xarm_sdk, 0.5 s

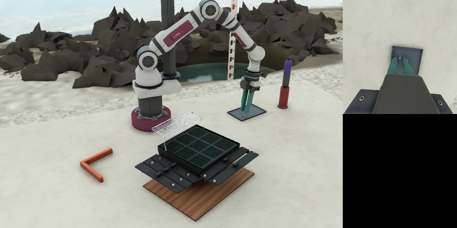R 90 397 36, 5 -17 -98, -96 -29 0, 17. Camera 1349 -300 773, -85 24 -47, 29 96 -3
arm.set_servo_cartesian([89.7, 396.6, 35.9, 180.0, -10.0, -73.2])
arm.set_gripper_position(177)

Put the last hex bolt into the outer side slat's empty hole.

arm.set_servo_cartesian([90.3, 396.7, 26.5, 180.2, -10.1, -75.3])
arm.set_gripper_position(123)
